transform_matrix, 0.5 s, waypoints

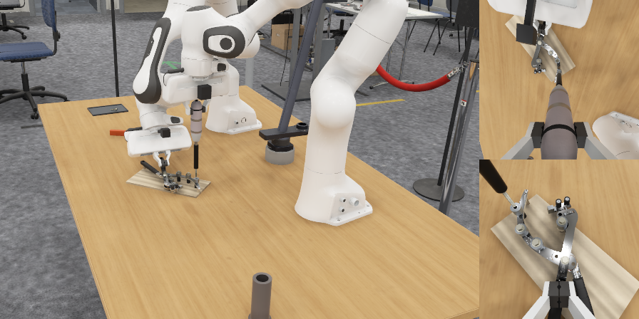R 413 1 810, 0 65 -76, 100 0 0, 1. L 347 115 1016, 0 -2 -100, -98 -18 0, 32. Camera 856 1509 1522, -39 -83 -41, -91 41 4
right matrix: 0.001 1.000 -0.004 0.413 0.760 0.002 0.650 0.001 0.650 -0.004 -0.760 0.810; gripper: 0.001
left matrix: 0.178 -0.984 0.004 0.347 -0.984 -0.178 -0.024 0.115 0.024 0.000 -1.000 1.016; gripper: 0.032

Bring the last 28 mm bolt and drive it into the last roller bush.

right matrix: 0.001 1.000 -0.003 0.413 0.759 0.002 0.651 0.001 0.651 -0.003 -0.759 0.810; gripper: 0.006
left matrix: 0.178 -0.984 0.004 0.345 -0.984 -0.178 -0.024 0.117 0.024 0.000 -1.000 1.013; gripper: 0.000
